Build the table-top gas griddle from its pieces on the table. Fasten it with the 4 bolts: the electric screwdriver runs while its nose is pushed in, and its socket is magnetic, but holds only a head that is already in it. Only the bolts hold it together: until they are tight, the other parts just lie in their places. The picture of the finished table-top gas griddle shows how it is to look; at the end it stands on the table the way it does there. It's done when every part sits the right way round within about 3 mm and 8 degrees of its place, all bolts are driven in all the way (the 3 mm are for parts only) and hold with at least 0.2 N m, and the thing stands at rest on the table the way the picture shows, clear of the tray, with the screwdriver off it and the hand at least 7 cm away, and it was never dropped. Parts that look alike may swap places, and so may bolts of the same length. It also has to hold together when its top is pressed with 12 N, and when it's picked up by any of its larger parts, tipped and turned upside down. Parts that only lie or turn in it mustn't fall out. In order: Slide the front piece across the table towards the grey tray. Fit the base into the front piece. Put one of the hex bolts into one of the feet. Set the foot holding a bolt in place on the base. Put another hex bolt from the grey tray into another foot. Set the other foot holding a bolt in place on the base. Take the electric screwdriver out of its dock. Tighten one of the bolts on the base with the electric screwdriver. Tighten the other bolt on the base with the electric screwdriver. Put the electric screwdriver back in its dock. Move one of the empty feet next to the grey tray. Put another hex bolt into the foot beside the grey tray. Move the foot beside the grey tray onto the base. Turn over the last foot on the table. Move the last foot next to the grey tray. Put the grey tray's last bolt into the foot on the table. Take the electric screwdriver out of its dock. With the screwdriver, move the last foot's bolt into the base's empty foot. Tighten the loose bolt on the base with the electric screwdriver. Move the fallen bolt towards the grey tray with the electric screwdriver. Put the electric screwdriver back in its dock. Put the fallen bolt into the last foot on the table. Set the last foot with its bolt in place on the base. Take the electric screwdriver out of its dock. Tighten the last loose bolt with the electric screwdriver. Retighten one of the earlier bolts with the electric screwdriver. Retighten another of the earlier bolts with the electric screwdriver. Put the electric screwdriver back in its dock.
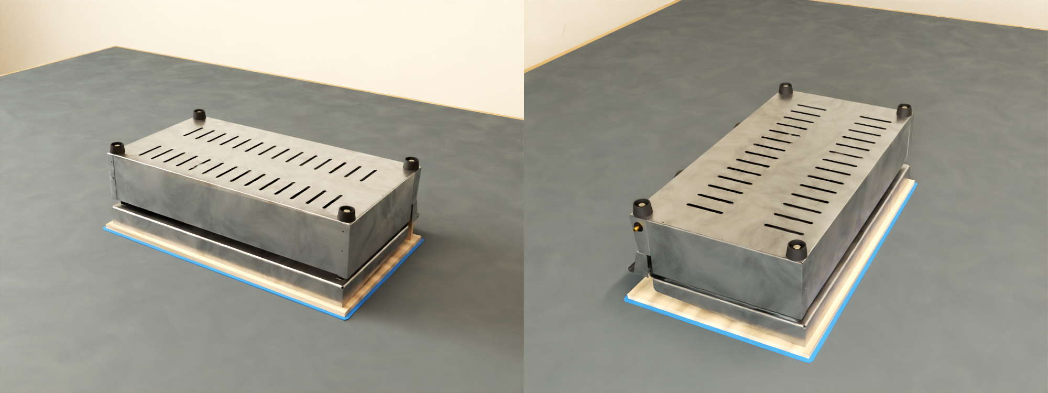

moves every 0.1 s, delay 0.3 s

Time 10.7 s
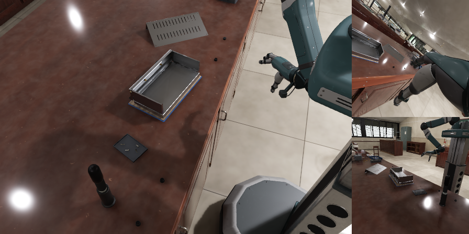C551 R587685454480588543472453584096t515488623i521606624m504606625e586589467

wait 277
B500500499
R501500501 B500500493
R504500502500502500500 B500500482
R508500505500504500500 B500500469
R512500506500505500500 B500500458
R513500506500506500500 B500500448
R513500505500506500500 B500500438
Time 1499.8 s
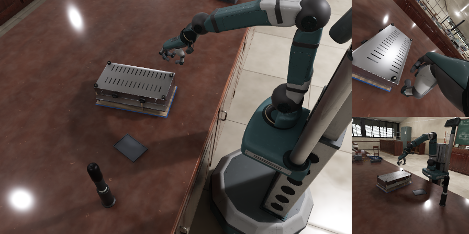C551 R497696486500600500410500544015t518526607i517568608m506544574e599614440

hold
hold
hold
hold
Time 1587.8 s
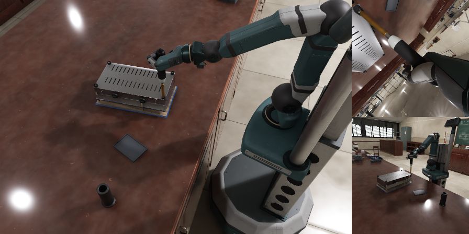C551 R476664460428514568433513427000t535561604i520535571m505534571e613614437

hold
hold
hold
hold
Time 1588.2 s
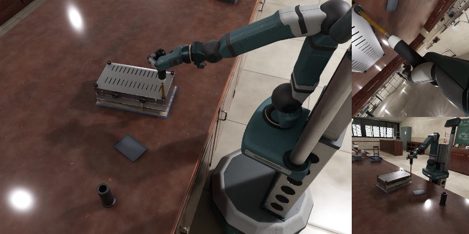C551 R476664460428514568433513427000t535561604i520535571m505534571e613614437

hold
hold
hold
hold
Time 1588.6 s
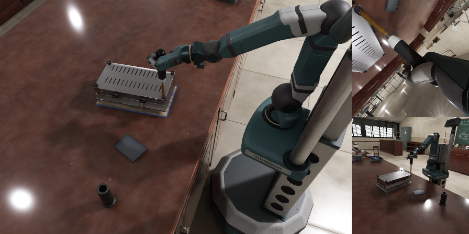C551 R476664460428514568433513427000t535561604i520535571m505534571e613614437

hold
hold
hold
hold
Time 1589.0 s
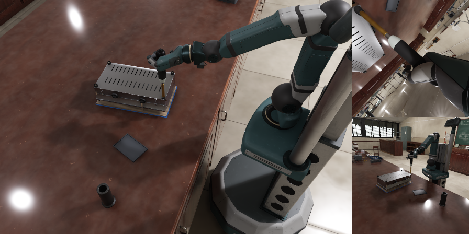C551 R476664460428514568433513427000t535561604i520535571m505534571e613614437

hold
hold
hold
hold
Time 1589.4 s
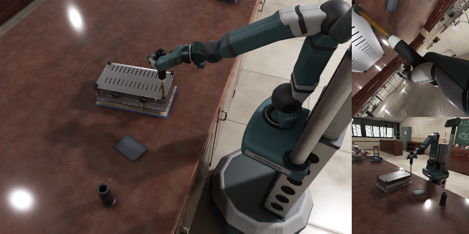C551 R476664460428514568433513427000t535561604i520535571m505534571e613614437

R500500500
R500502500
R500502501
R500502501
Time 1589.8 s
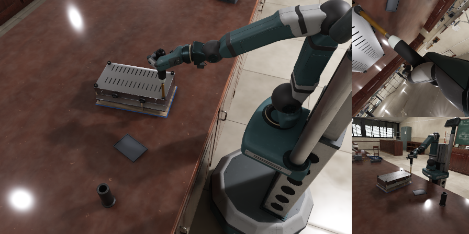C551 R476664460428514568433513427000t535561604i520535571m505534571e613614437

R500501501500500500500
R499502500
hold
R500502501
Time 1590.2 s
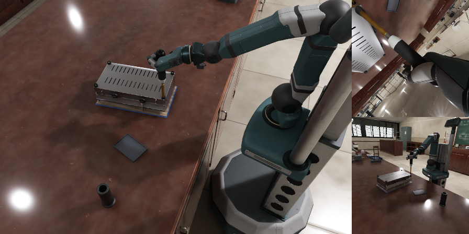C551 R476665460428514568433513427000t535561604i520535571m505534571e612614437

hold
R500502501
R500502500500500500500
hold
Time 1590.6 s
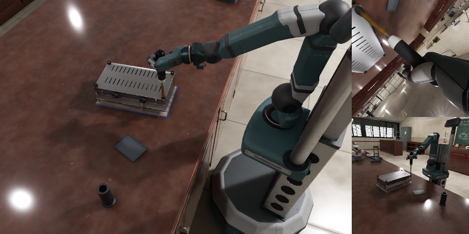C551 R476665460428514568433513427000t535561604i520535571m505534570e612614437

hold
hold
R500502501
R500503501
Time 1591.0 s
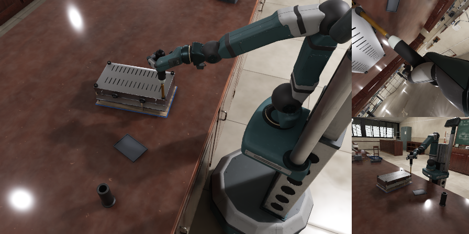C551 R476666460428514568433513427000t535561604i520535571m505534570e612614437

hold
R500503501
R499503501
R499502501
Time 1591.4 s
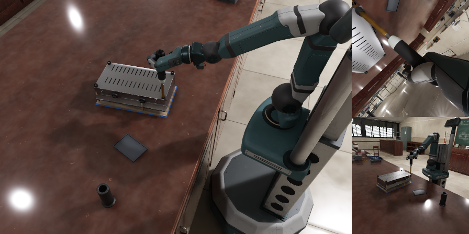C551 R476666460428514568433512427000t535561604i520535571m505534570e612614437

R500503501
hold
R500503501m501509486
hold
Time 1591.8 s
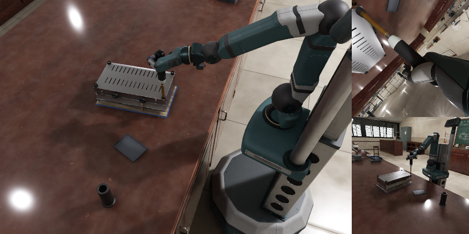C551 R476666460428515568433512427000t535561604i520535571m505534570e612614437

R500504501
hold
Ri502511484
hold
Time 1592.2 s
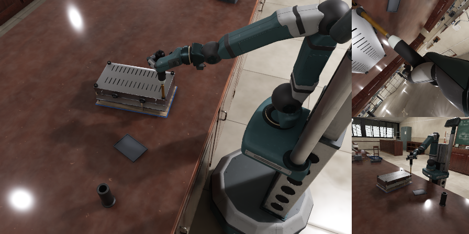C551 R476667460428514568433513427000t535561604i520535572m506535571e611614437

R500504503m500509485
hold
hold
hold
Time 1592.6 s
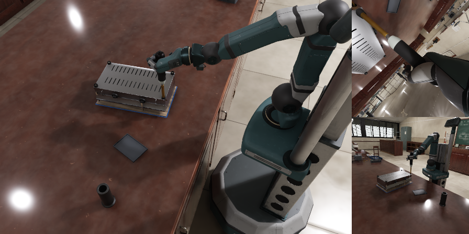C551 R476667459428514568433513426000t535561604i520535572m506535571e611614437

hold
R501504506
hold
hold
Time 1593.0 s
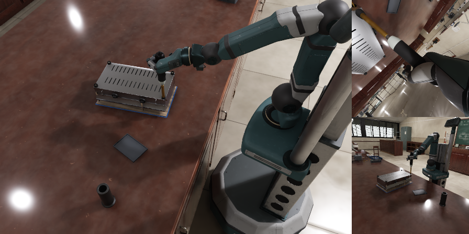C551 R476667459428514568434513426000t535561604i520535572m505535571e611614437

R500504504
hold
hold
hold
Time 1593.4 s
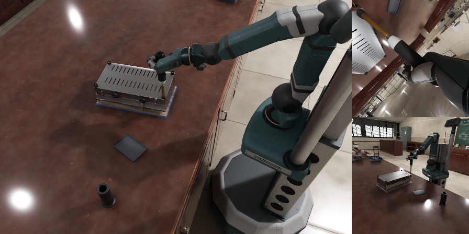C551 R476667460428514568433513427000t535561604i520535572m505534570e611614437

hold
hold
hold
hold
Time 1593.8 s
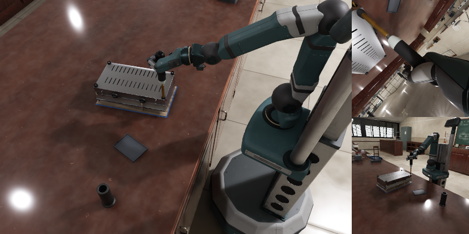C551 R476667460428515568433513427000t535561604i520535572m505534570e611614437

hold
hold
hold
hold
